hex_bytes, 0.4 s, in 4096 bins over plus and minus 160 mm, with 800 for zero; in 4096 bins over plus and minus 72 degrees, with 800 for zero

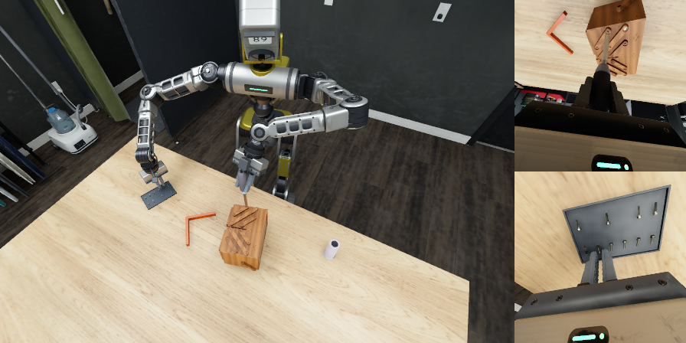R -505 975 711, 0 100 0, -76 0 -65, 8. L -75 710 503, -32 85 -43, 80 0 -60, 29. Base. Camera 1000, -3 78 62, 100 3 0

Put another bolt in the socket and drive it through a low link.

7FE80385A8018007F9EA882B7FB85A800800800D29800800800
